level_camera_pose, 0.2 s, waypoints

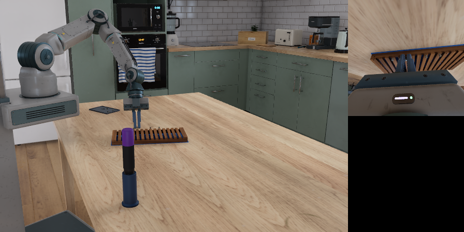R -164 475 1559, 6 91 -42, 99 -1 12, 6. Base. Camera 513, 0 27 96, 100 0 0
R459619640506591458599499512006 B500500500

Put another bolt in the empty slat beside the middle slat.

R459619640506591458599499512000 B500500501
